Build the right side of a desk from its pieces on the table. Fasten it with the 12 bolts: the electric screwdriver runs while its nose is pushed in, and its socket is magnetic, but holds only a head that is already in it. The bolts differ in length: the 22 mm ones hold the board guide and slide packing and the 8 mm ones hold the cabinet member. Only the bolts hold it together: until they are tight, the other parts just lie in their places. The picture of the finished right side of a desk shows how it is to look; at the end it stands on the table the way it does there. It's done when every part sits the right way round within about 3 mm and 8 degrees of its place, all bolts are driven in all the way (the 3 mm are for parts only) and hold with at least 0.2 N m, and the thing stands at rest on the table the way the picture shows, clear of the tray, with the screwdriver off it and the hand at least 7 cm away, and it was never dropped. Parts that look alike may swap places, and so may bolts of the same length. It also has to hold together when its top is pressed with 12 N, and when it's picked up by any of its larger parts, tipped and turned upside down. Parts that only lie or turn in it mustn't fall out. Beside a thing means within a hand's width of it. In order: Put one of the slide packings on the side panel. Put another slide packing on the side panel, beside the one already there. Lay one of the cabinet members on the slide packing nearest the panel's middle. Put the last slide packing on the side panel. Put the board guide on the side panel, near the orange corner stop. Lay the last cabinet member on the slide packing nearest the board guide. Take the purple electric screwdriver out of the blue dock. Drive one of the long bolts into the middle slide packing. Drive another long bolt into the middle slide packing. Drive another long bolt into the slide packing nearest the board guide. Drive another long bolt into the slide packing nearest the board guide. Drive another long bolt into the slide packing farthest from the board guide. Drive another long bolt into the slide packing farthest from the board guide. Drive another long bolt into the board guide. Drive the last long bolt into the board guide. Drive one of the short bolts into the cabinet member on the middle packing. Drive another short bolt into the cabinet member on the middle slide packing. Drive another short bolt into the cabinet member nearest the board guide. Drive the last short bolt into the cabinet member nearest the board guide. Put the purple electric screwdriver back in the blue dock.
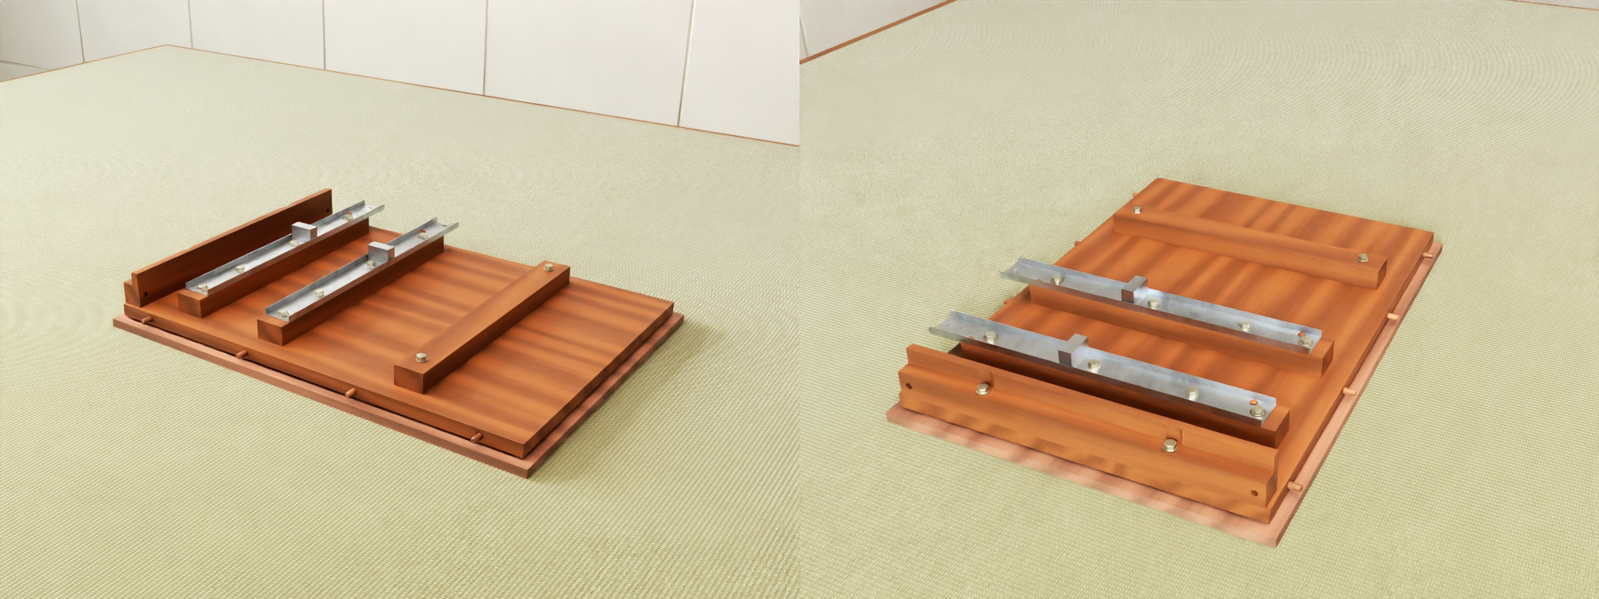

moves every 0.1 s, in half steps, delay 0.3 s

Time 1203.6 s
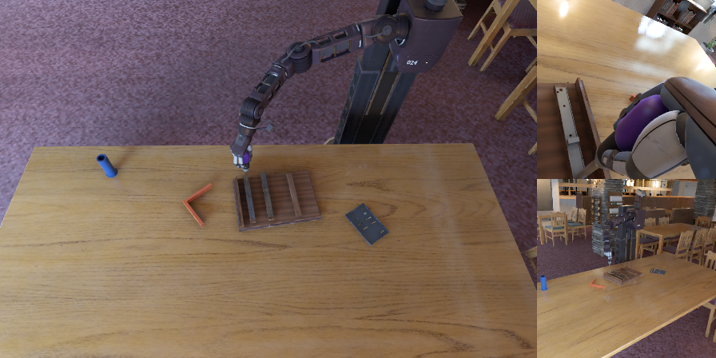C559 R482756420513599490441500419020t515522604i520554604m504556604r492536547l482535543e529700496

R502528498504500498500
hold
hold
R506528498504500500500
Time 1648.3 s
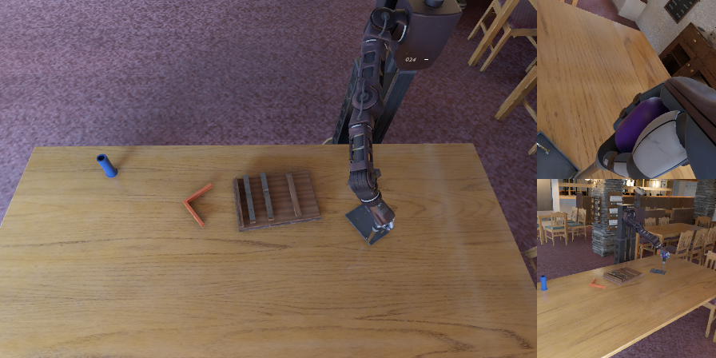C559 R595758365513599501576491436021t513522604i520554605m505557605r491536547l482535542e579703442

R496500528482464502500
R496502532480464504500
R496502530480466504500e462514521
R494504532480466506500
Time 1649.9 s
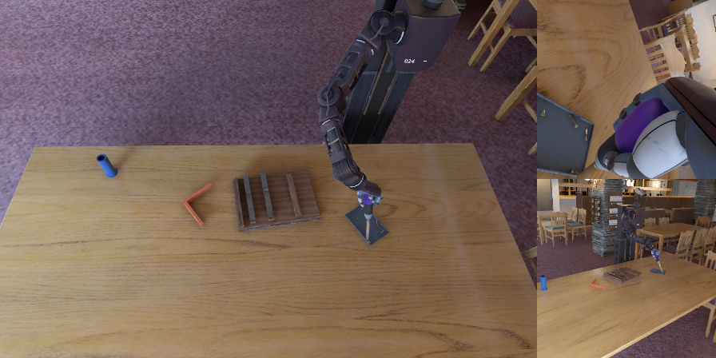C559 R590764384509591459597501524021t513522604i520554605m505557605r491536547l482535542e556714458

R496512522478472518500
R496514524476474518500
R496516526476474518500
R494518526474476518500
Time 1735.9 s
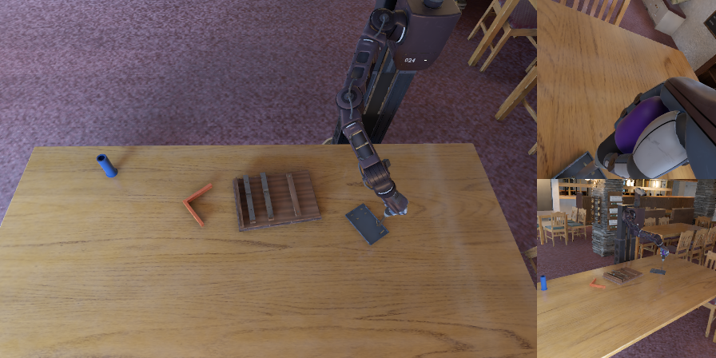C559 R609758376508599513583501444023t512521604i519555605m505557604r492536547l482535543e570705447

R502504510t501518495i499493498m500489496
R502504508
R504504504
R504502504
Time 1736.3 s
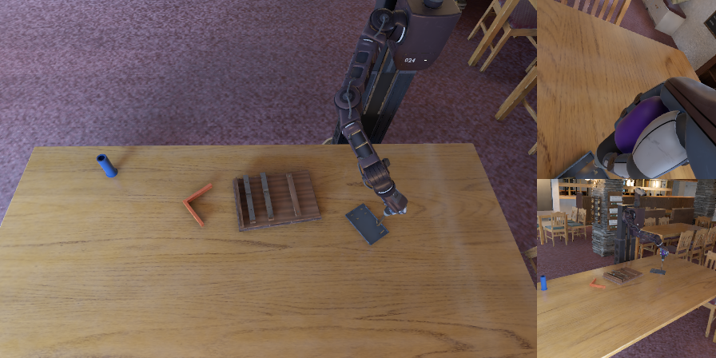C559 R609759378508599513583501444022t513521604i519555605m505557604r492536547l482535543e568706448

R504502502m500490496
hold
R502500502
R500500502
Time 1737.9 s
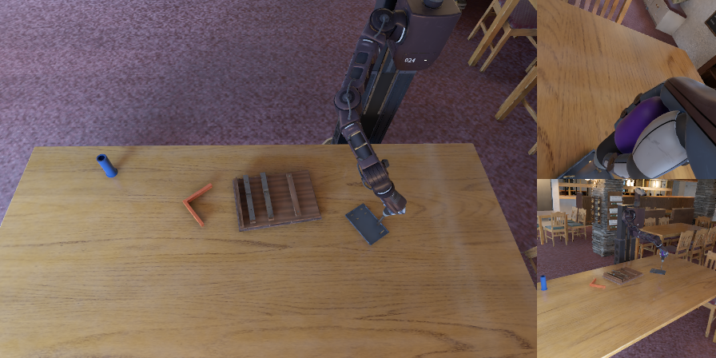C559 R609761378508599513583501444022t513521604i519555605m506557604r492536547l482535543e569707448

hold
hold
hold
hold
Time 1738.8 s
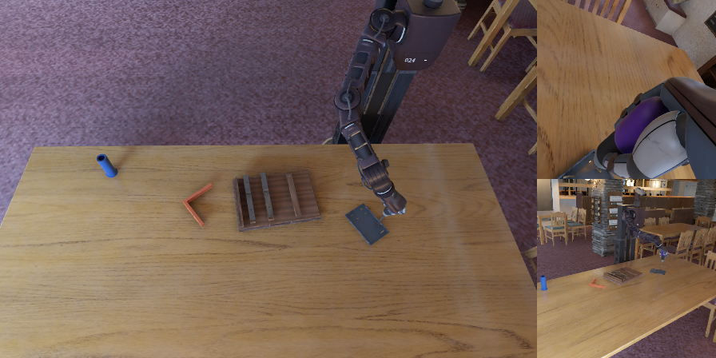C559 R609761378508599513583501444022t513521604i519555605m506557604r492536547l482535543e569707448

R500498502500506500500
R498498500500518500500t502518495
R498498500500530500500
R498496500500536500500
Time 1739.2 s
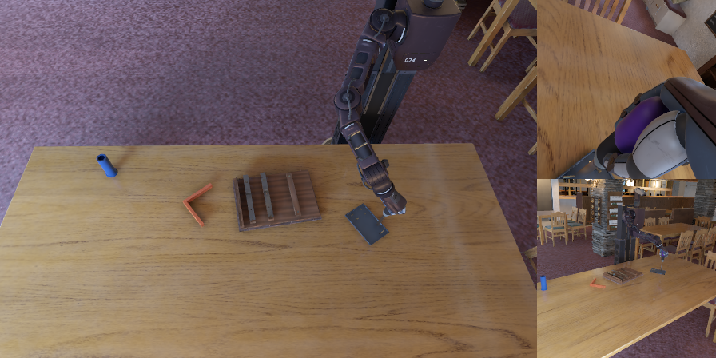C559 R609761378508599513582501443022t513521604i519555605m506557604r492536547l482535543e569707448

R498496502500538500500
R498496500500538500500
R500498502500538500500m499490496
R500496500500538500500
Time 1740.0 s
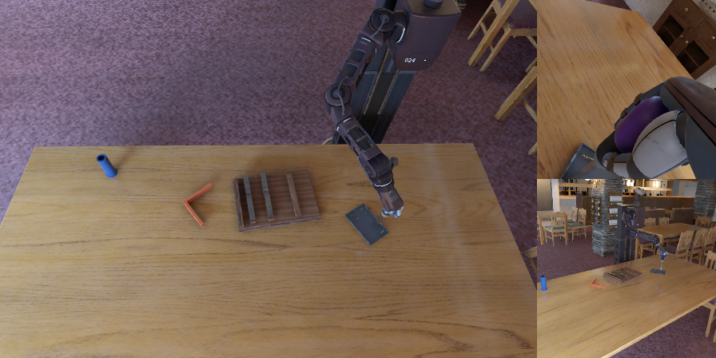C559 R608761377513599508549501413022t513521604i519555605m506556604r492536547l482535543e559707453

R498498500500538500500
R498496500500540500500
R498496502500538500500
R500496500500538500500
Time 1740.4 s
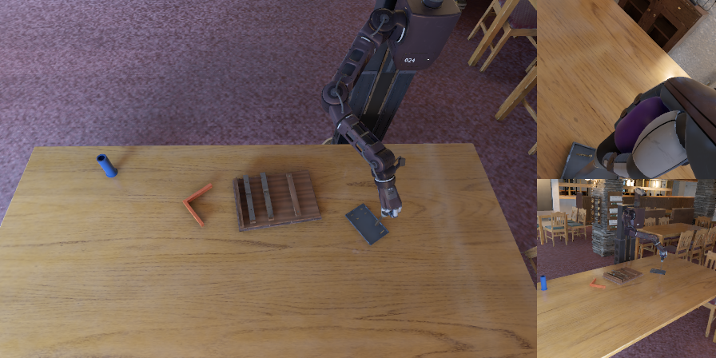C559 R607761377515599504526500403022t513521604i519555605m506556604r492536547l482535543e558706454

R498496500500538500500t500518495
R498496500500538500500
R498496504498534500500
R500498504i500494499
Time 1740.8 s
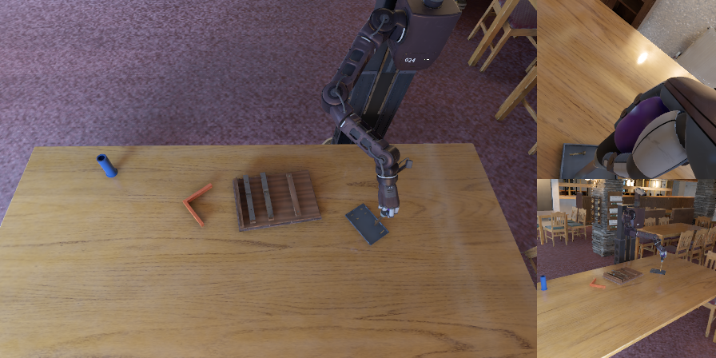C559 R606761376516599501500501400022t513521604i519555605m506556604r492536547l482535543e559708454

hold
hold
Ri499494498
Rt501518495
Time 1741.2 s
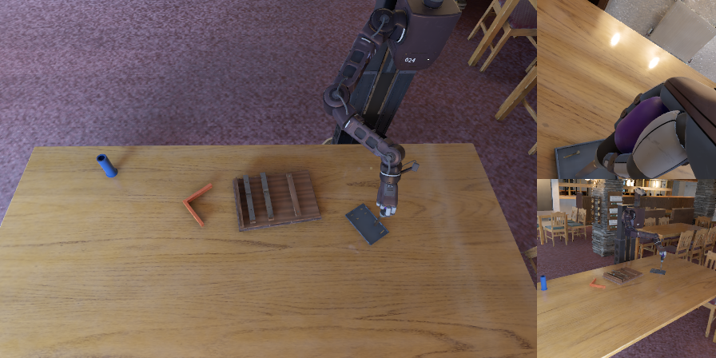C559 R606761376516599497482500402022t513521604i519554605m506557604r492536547l482535543e560709454

hold
hold
R502494500502502500500
R502492500
R502490502500500500500
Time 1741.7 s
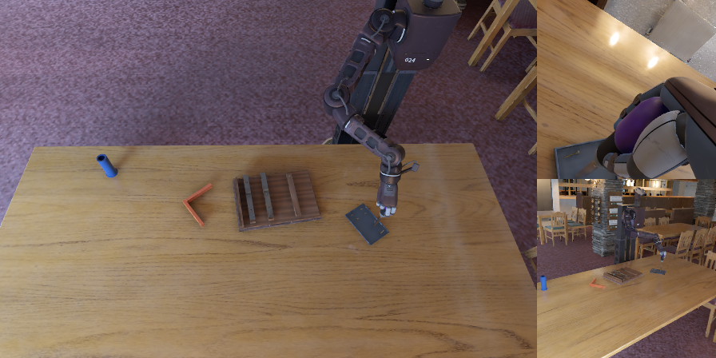C559 R606761376516599497482500402022t513521604i519554605m506557604r492536547l482535543e560709454

R502490504
R502488502500496502500t502518495
R500486502500490500500
R502488500500484500500
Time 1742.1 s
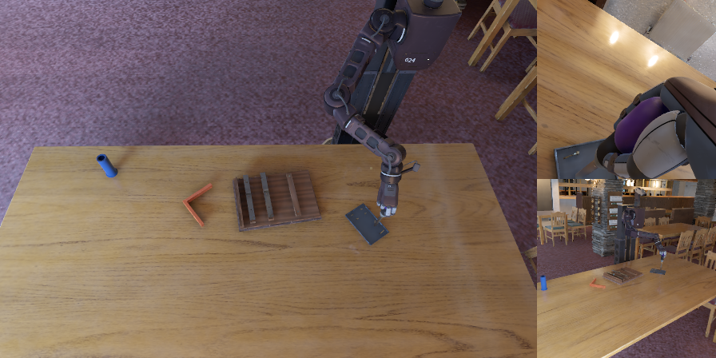C559 R606760376516599497482500402022t513521604i519554605m506557604r492536547l482535543e560709453

R502488500500474500500
R502492500500466500500
R502494500500462500500e488484500
R502496500500462500500
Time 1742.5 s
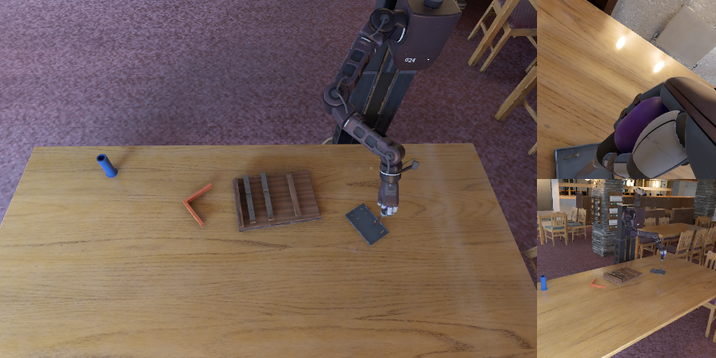C559 R606758376516599499492501400022t513521605i519554605m506556604r492536547l482535543e559708453

R504494500500462500500
R504494500500462500500
R504496500500462500500
R502496502498460500500
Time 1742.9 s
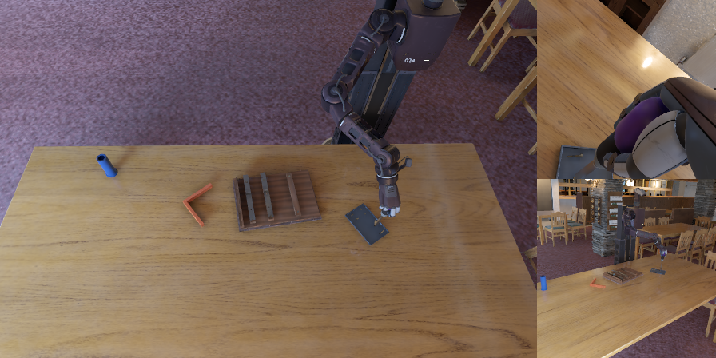C559 R606758375515599504518501402022t513521605i519554605m506556604r492536547l482535543e558705453

R502496502498460500500
R500496500500460500500t501518495
R502498500500460500500
R502496498500460500500
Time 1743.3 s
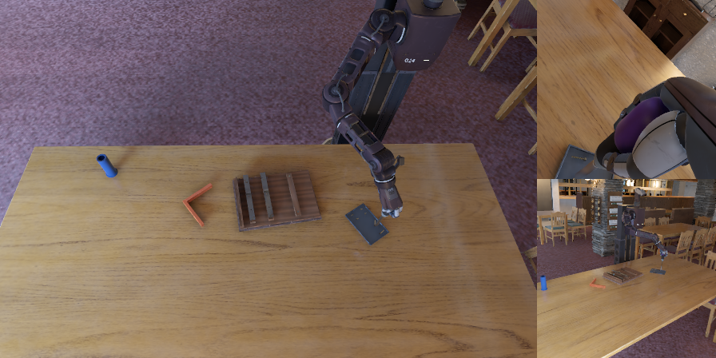C559 R606757375513599507546500411022t513521605i519554605m506556604r492536547l482535543e559705452

R502498498500458500500
R502496498500458500500
R502496502498462500500
R504496502498468502500
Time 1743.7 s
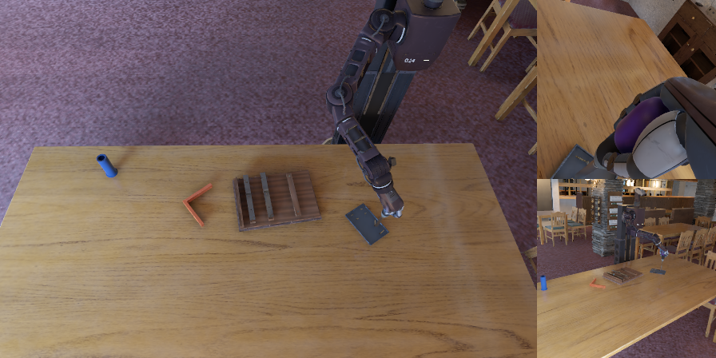C559 R606758375512599511566501425022t513521605i519554605m506556604r492536547l482535543e564706450

R504496500500478502500
R504496500500486500500
R502496502500492500500
hold
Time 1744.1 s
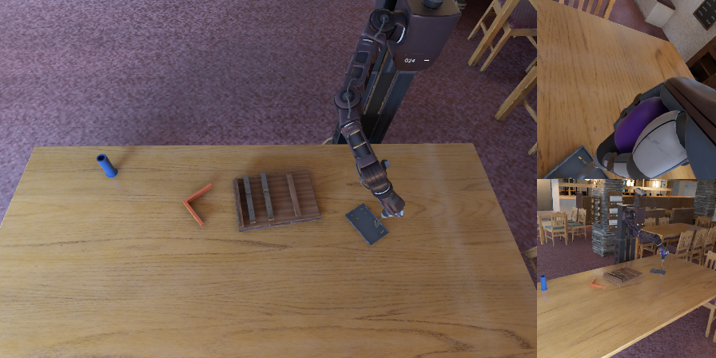C559 R606758375509599513581501441022t513521605i519554605m506557604r492536547l482535543e571705446

hold
hold
hold
hold
hold
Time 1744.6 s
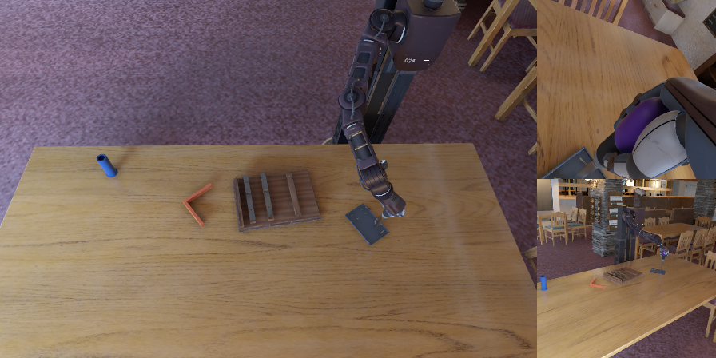C559 R606758375508599513583501444022t513521605i519554605m506557604r492536547l482535543e572705445

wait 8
Rt500518495
hold
R502496502
Rt501518495
hold
hold
hold
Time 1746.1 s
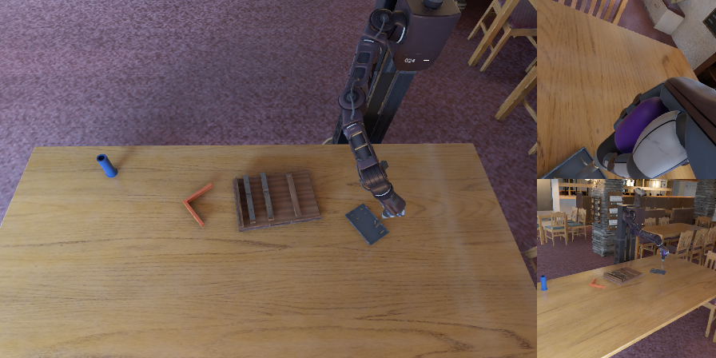C559 R606758375508599513583501444022t513521604i519554605m506557604r492536547l482535543e572705445

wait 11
Rt502518495
hold
hold
Rt501518495
hold
hold
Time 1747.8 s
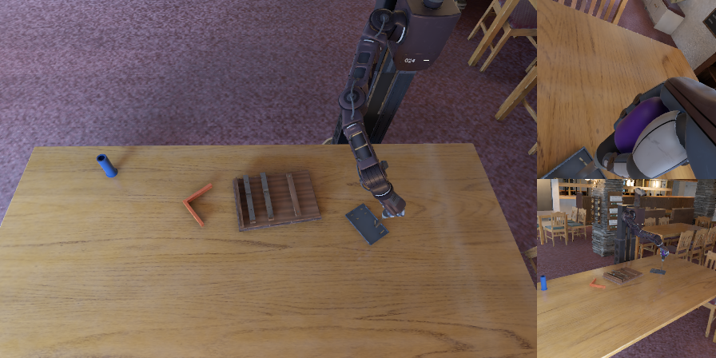C559 R606758375508599513583501444022t513521605i519554605m506556604r492536547l482535543e572705445

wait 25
Rt500518495
hold
hold
Rt501518495
hold
hold
hold
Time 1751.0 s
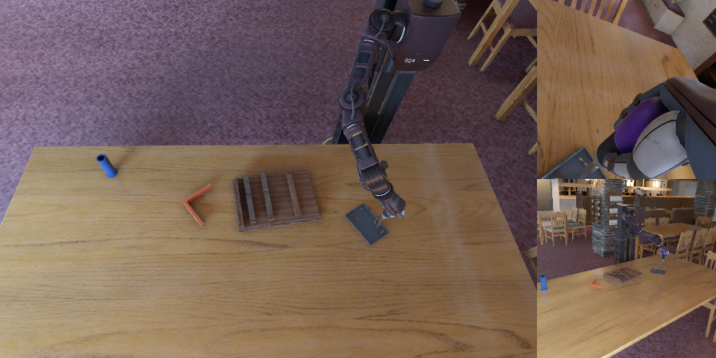C559 R606758375508599513583501444022t513521604i519554605m506557604r492536547l482535543e572705445

hold
hold
hold
hold
hold
hold
hold
hold
hold
hold
hold
hold
Rt502518495
hold
hold
Rt501518495
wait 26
Rt500518495
hold
hold
Rt501518495
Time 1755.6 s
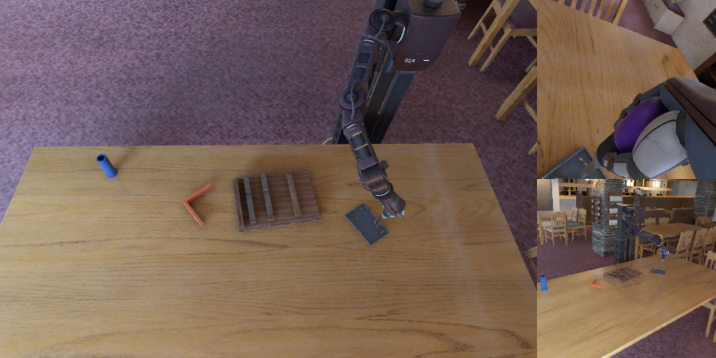C559 R606758375508599513583501444022t513521605i519554605m506557604r492536547l482535543e572705445

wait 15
Rt502518495
hold
hold
Rt501518495
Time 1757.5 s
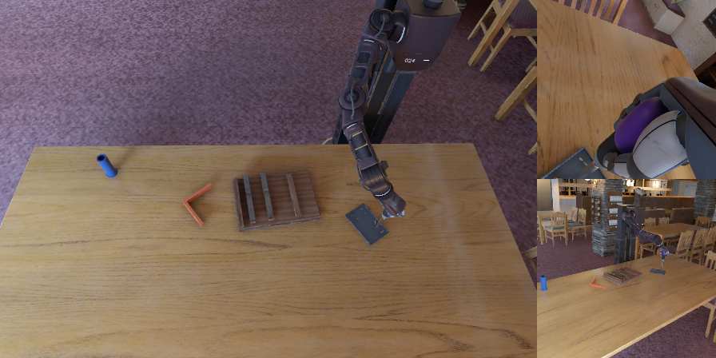C559 R606758375508599513583501444022t513521605i519554605m506557604r492536547l482535543e572705445

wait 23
R502494502
R502484500
R504470498
R506456494500504500500
R508448490500510500500t500518495
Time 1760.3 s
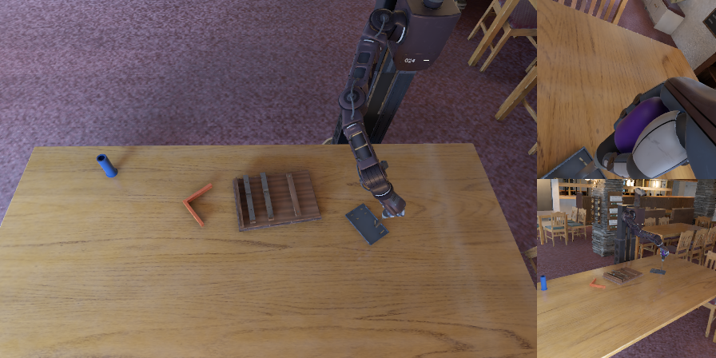C559 R606757374508599513583501444022t513521605i519554605m506557604r492536547l482535543e572705445

R510452484498518500500e496472494
R514466478498524500500
R516492474500528500500t501518495
R516520476500526500500
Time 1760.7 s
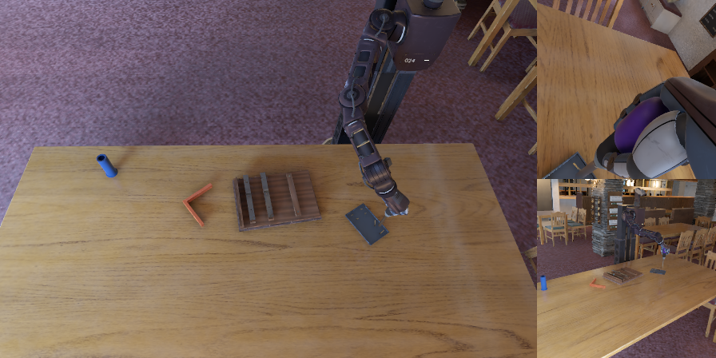C559 R607749372509599513580501440022t513521605i519554605m506557604r492536547l482535543e571701445

R510540482500520500500
R506546490500512500500
R502538498
R502526502498502500500
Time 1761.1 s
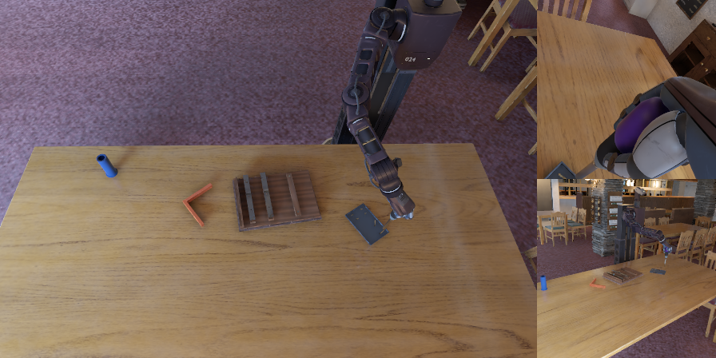C559 R610750367511599511569500427022t513521604i519554605m506557604r492536547l482535543e575701443

R502512504
hold
hold
hold
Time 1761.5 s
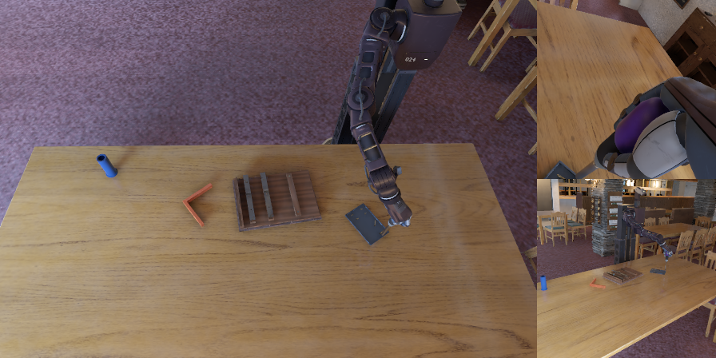C559 R610757366512599511566500425022t513521604i519554605m506557604r492536547l482535543e578704443

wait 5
Rt502518495
hold
hold
Rt501518495
hold
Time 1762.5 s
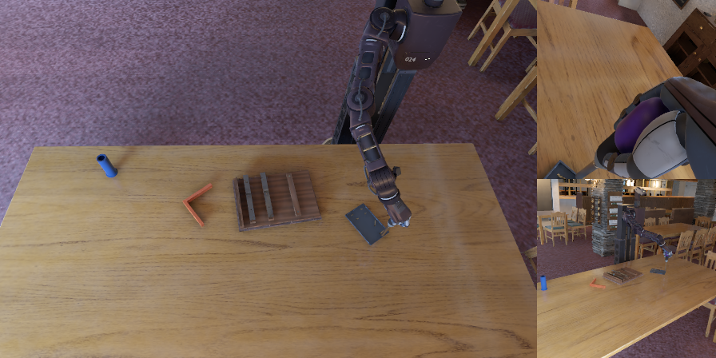C559 R610758366512599510566500425022t513521605i519554605m506557604r492536547l482535543e578704443

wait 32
Rt500518495
hold
hold
Rt501518495
hold
R502498504
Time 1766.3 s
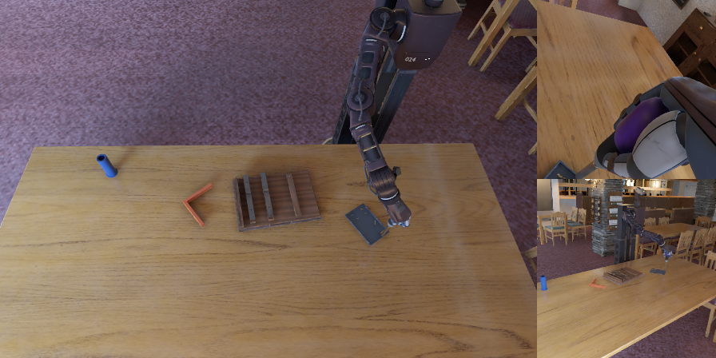C559 R610758366512599510566500425022t513521605i519554605m506557604r492536547l482535543e578704443

R502498506
R500500508
R500500512
R500500514
R500500514
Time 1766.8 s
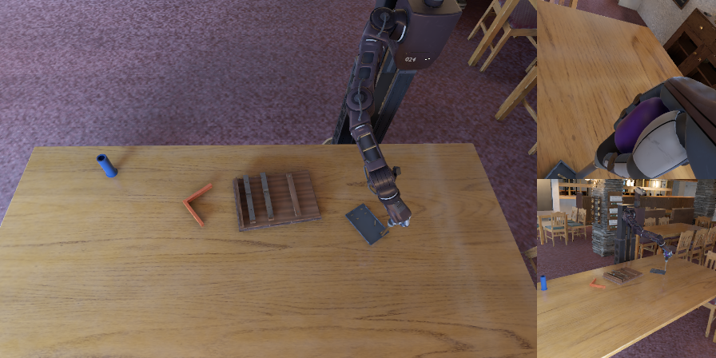C559 R610758367512599510566500425022t513521605i519554605m506557604r492536547l482535543e577704444

R502500512
R502502508
R502502506
R500502504
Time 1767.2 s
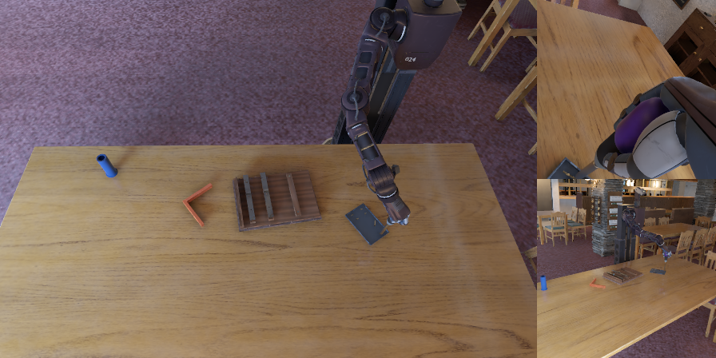C559 R610759369512599510566500425022t513521605i519554605m506557604r492536547l482535543e574705445

R500502504
hold
R502500502t502518495
R504500502
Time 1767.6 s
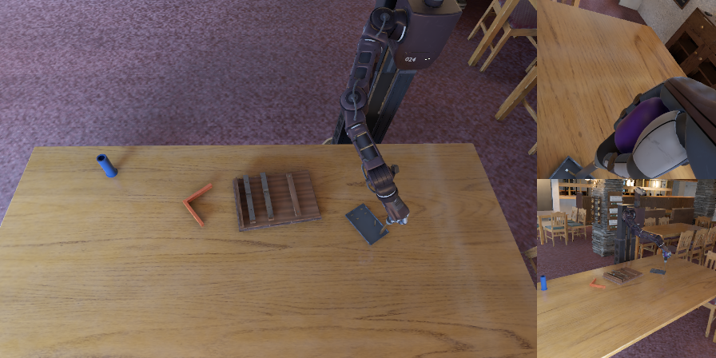C559 R610760369512599510566500425022t513521605i519554605m506557604r492536547l482535543e573706446

hold
R502500504t501518495
R500500502
R500502502
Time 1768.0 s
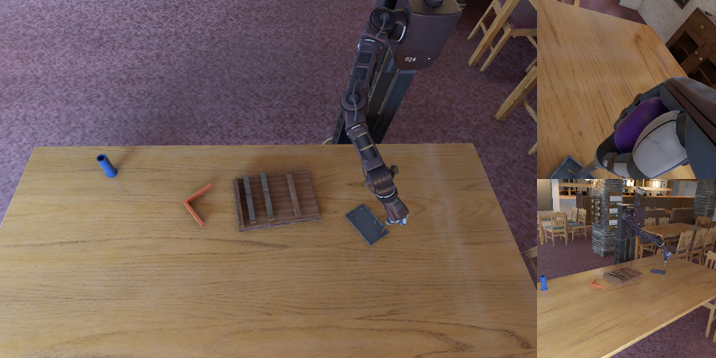C559 R610760369512599510566500425022t513521605i519554605m506557604r492536547l482535543e574706446

hold
R502496502
hold
hold
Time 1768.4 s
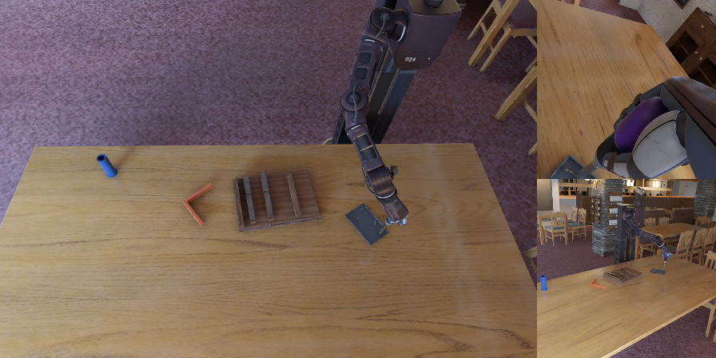C559 R610761369512599510566500425022t513521605i519554605m506556604r492536547l482535543e574706446

hold
hold
hold
hold
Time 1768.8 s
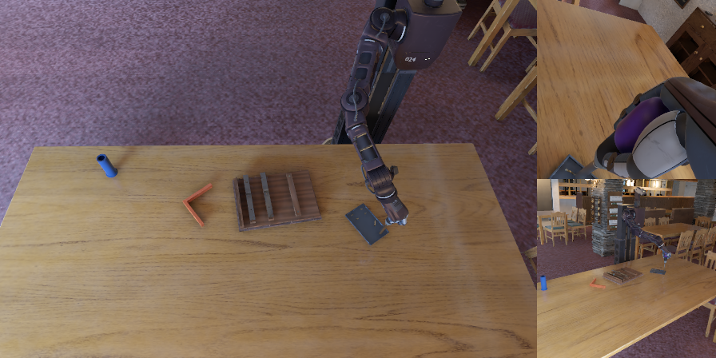C559 R610761369512599510566500425022t513521605i519554605m506557604r492536547l482535543e574706446

hold
hold
hold
hold
hold
